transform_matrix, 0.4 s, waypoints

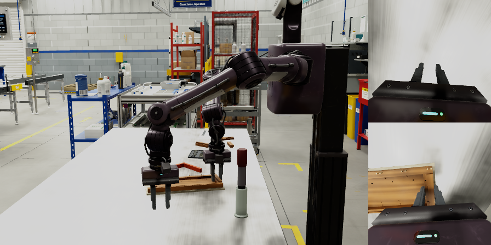R 349 23 788, 0 0 -100, -96 -26 0, 21. L 520 483 856, 0 0 -100, 97 26 0, 31. Base. Camera 343 1623 1336, 9 -98 -19, -100 -9 -1
right matrix: 0.263 -0.965 0.000 0.349 -0.965 -0.263 -0.002 0.023 0.002 0.001 -1.000 0.788; gripper: 0.021
left matrix: -0.261 0.965 -0.001 0.520 0.965 0.261 0.001 0.483 0.001 -0.001 -1.000 0.856; gripper: 0.031
base: 0.000 0.000 0.000

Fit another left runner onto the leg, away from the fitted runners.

right matrix: 0.263 -0.965 0.000 0.349 -0.965 -0.263 -0.001 0.024 0.001 0.000 -1.000 0.787; gripper: 0.031
left matrix: -0.261 0.965 -0.002 0.520 0.965 0.261 0.002 0.483 0.002 -0.001 -1.000 0.855
